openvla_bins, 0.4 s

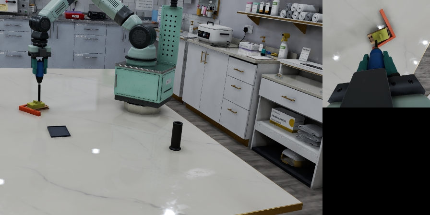R -581 -173 1809, -10 95 28, -79 10 -61, 37. Camera 598, 10 -95 -29

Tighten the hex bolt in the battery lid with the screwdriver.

128 130 129 128 128 128 75
